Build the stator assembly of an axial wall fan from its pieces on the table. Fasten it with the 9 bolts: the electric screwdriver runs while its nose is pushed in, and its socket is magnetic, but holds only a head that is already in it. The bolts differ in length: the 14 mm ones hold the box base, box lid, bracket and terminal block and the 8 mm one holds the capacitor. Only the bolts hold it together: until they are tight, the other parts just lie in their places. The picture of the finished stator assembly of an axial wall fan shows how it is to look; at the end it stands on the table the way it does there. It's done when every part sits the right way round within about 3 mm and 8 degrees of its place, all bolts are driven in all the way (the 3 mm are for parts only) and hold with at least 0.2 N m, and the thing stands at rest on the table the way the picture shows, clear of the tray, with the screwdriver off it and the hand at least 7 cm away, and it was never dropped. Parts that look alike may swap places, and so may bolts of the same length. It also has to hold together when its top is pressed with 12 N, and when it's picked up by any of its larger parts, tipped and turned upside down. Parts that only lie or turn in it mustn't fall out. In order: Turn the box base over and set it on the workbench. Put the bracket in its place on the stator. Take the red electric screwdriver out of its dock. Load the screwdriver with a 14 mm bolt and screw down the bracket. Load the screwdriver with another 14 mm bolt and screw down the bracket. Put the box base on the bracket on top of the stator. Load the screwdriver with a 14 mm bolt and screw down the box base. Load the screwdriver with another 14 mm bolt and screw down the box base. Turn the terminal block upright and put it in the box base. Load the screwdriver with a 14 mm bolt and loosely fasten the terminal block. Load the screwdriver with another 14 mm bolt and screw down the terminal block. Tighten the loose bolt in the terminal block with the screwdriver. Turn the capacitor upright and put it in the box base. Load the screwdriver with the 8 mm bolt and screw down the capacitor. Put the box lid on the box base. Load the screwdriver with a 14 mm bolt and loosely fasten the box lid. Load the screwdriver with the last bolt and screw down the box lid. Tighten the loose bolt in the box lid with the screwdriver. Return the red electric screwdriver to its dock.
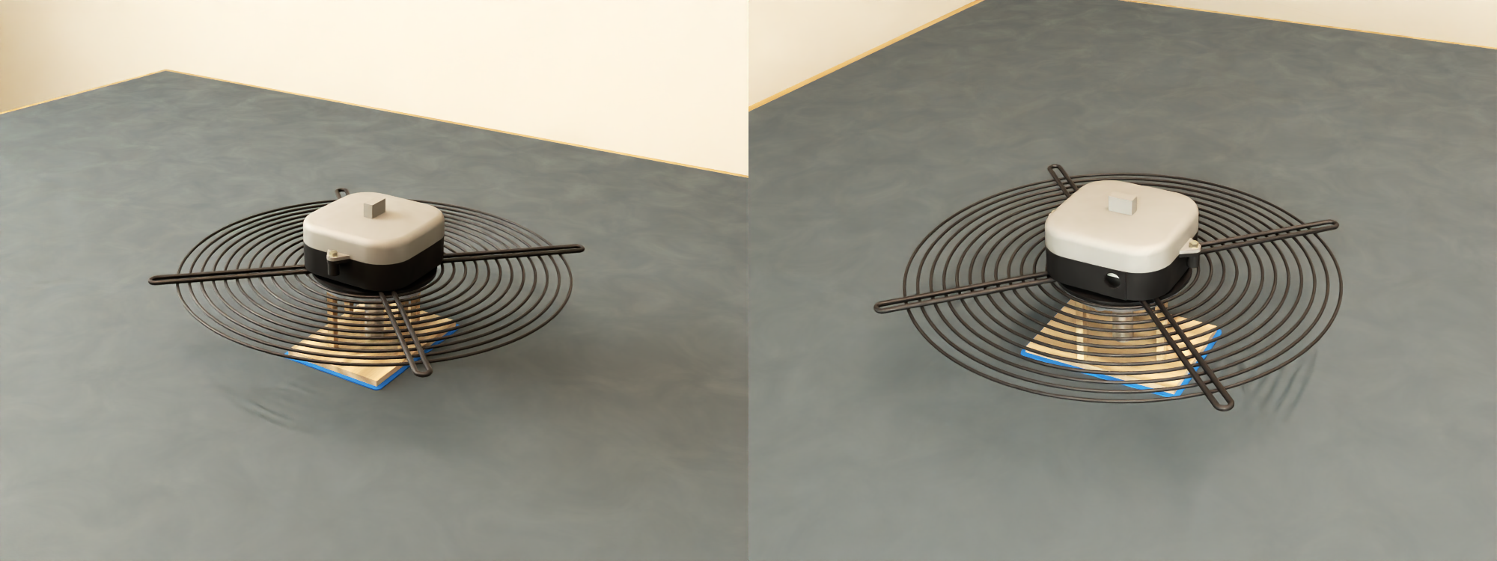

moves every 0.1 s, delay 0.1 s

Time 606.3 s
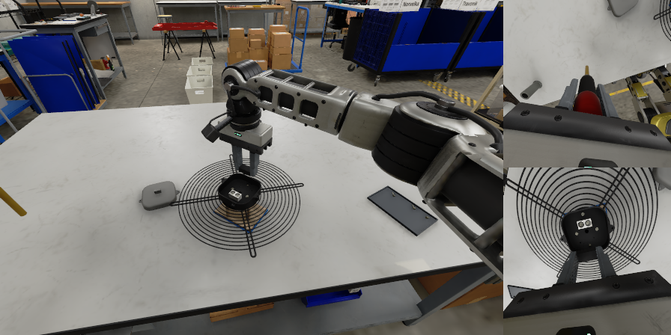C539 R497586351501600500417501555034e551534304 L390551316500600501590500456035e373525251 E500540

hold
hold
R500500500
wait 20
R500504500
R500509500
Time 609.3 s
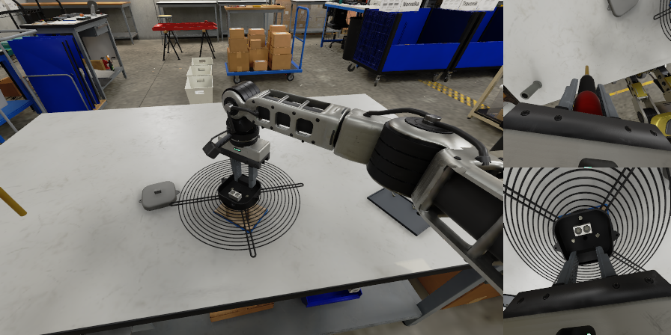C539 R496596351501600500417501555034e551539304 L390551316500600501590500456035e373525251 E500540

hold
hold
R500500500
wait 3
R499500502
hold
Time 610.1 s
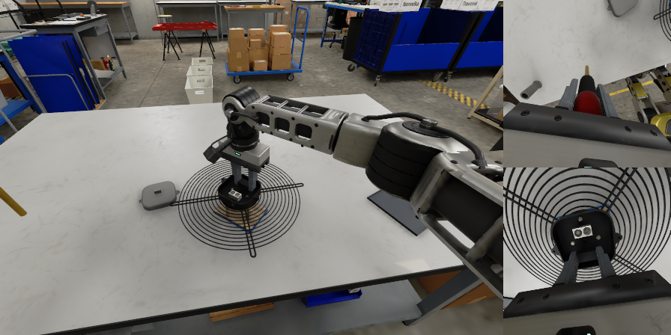C539 R496598351501600500417500555034e551540304 L390551316500600501590500456035e373525251 E500540

hold
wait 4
R500500500
R500503500
R499506500
R500505500
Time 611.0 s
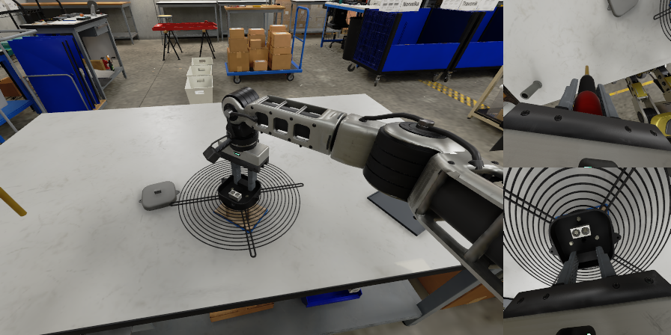C539 R496599351501600500417500555034e550540304 L390551316500600501590500456035e373525251 E500540

R500502500
hold
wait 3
R500502500500500500514
R500502500500500500508
hold
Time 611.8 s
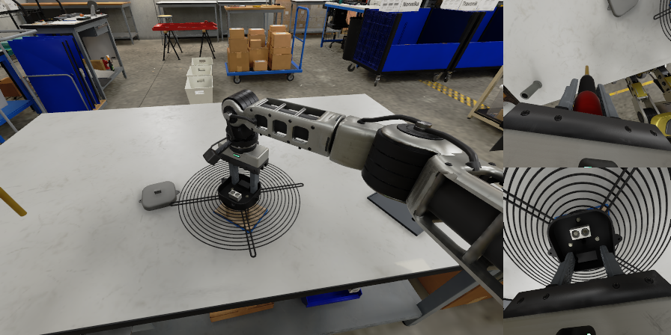C539 R496600351501600500417501555048e549541303 L390551316500600501590500456035e373525251 E500540

hold
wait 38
R500497500 L503499500
R501490500 L509500500500501500500
R501480500 L520500501500502500500
R501467500 L534499502500503500500
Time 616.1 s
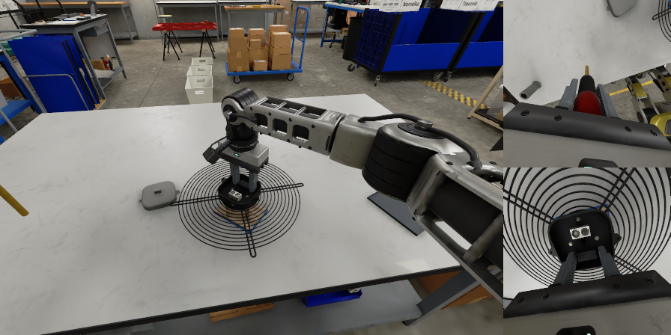C539 R496598351501600500417501555042e550540304 L392551316500600501590500456035e374525252 E500540

R507465500500501500503 L544499503500504500500
R520475499501502499500 L549499502500504500500
R533488498501503498492 L551499502500504500500e510493523
R543498497501504497500 L551499503500504500500
R547504496502505496490 L551499504500505499500
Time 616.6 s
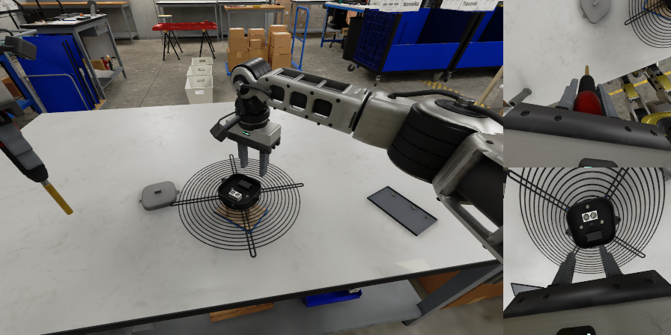C539 R504585351502600502418501558045e558534304 L415552317500600501586501450035e377524261 E500540

R547506495502505497500 L550500503499505499500e518491528
R547504495502505497500 L549500502500504500500e519486526
R548505496502505497495 L548500502500504500500
R549505498502505497494 L548501502500505499500
R550506497502505496500 L549502503500504499500
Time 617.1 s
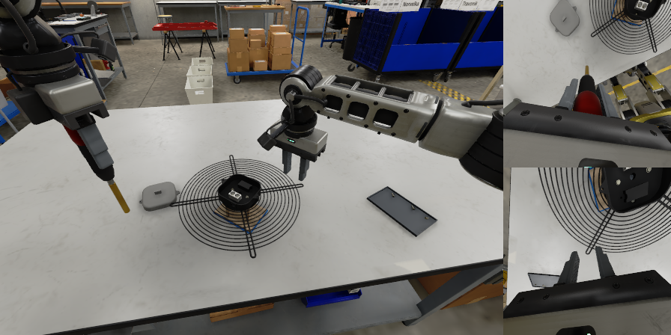C539 R529588349508599506424503565031e581535300 L442552319500600500582500443035e387519276 E500540

R549505496502504496497 L550500502500504500500
R549505495502504497500 L549498501500504500500e533490526
R549505496502505497497 L547498502500505500500
R549504498502505497500 L547497504501505500500
R549504498502505497497 L549499504500504499500
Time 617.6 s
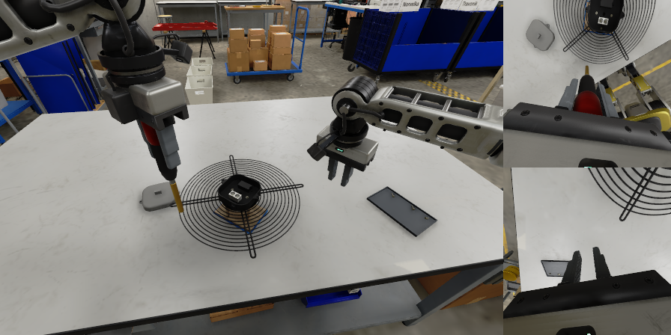C539 R556591347515598509430504572023e599535291 L468553320500600500577500436035e404515291 E500540

R549504497503505497500 L550501504500504499500
R548505496503505497500 L550503503500504500500
R547505496503505497500 L551501502501505500500
R547505496503505497495 L551499502501505499500
R548505496503504498500 L551498502500504499500
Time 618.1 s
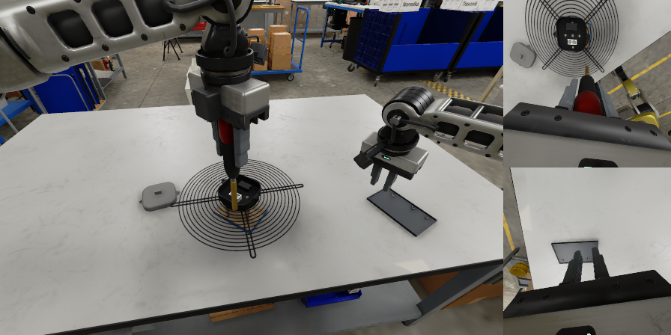C539 R583593345521597512438504578020e612535279 L495553321500600500571500430035e428513301 E500540

R549505495503504498497 L551498503500504500500
R548505495503505497500 L551499503501505500500
R546506495503505497500 L549500503501505500500
R544508496503504497500 L545499503500504499500
R538513496502503498497 L538498501500503499500
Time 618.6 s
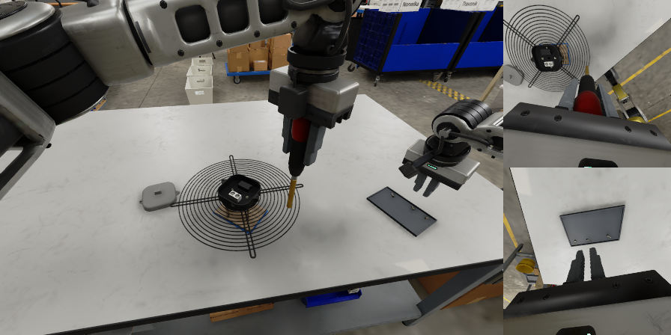C539 R608596342527595515444502583012e620536267 L523553323500600500565500424035e455512302 E500540

R526519497502503499500 L526498500501502500500
R514525498 L514498500501502500500
R505530499 L505499501
R500529500500500499500 L501499500
R499522500 L500499500
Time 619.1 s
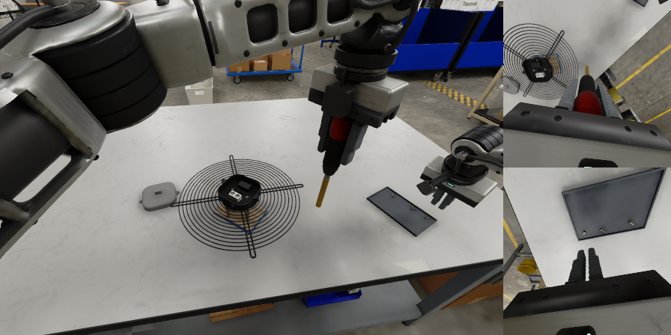C539 R621608341529594517448501585007e622539264 L535553323500600500562500421035e469511298 E500540

R499513500
hold
hold
R500500500
hold
hold
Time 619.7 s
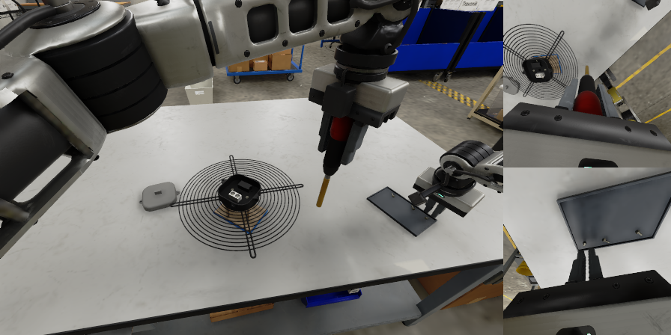C539 R621614341530594517448501585007e621541265 L535553323500600500562500421035e469511298 E500540

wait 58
R500498500
R500490501
R499481501501502500507
R498477501504509502500
R496479501506519504515
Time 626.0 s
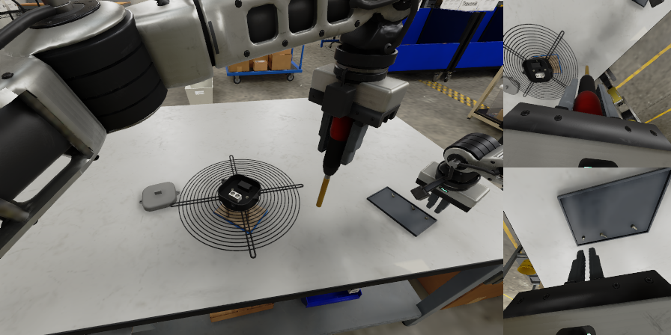C539 R620609341530594517450500587014e621540264 L535553323500600500562500421035e469511298 E500540

R494487501509530505500
R492496502512537506511
R492501501514540507500
R493501500514541507511
R492501500514541507500e498501503
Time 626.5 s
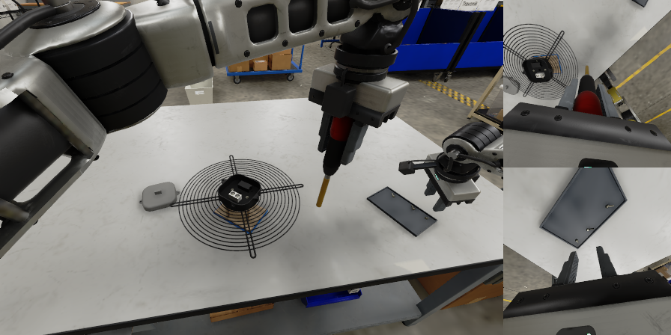C539 R617605342531593518511478597046e621540264 L535553323500600500562500421035e469511298 E500540

R491500502514541507510
R491500502515541507500
R491501501515541507511
R491501501515541508500
R491500501515541508511
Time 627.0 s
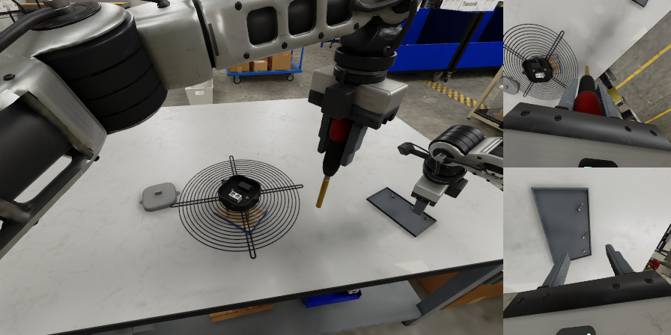C539 R612605343533592519576462553067e620542266 L535554323500600500562500421035e468512299 E500540

R491500501515540507500
R491500501515540507510
R491501501516541508500
R491502500516541508511e498503504
R491501500516540508500
